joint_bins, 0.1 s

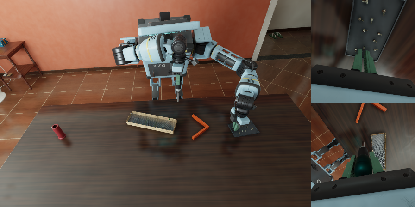R joints 145 2 -82 78 -69 102 6, 461 57 297, 0 0 -100, 96 -27 0, 34. L joints 104 50 -71 79 -102 92 127, 590 379 25, 0 0 -100, 98 18 0, 8. Torso joints 325. Base. Camera 1240 -22 887, -72 -5 -69, 0 100 -8

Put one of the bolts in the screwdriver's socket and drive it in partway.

128 128 128 128 128 128 128 46 128 127 128 127 128 127 128 20 128 128 128 128
